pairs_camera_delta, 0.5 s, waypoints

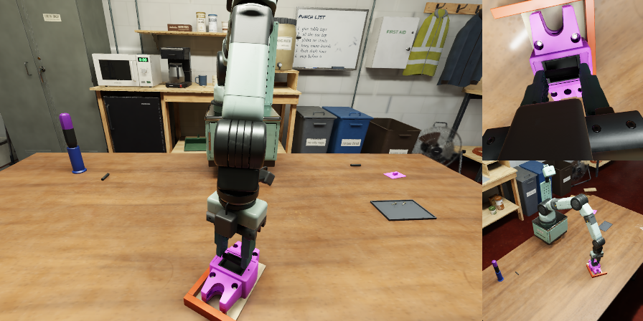R -13 177 454, -6 90 43, -88 -25 41, 43. Camera 1187, 3 -91 -41

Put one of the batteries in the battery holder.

position x=-3 y=+6 z=+0 rotation rx=-0.2 ry=-0.1 rz=+0.1 grip=-7
